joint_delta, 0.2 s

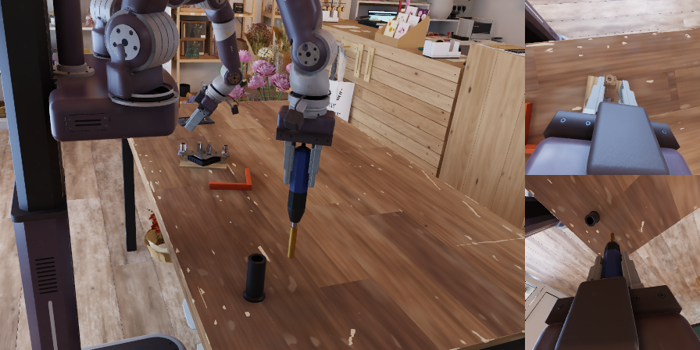R joints 42 13 30 111 1 26 -102, 300 -406 1070, 0 1 -100, 86 -50 0, 33. L joints 29 69 13 80 145 -49 -17, 312 430 891, -56 19 -81, 32 95 0, 29. Torso joints 853. Base. Camera -85 -1124 1426, 36 84 -40, 93 -37 7

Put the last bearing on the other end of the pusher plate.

R496493500506497497507490 L503503499497500499496500 B499519500
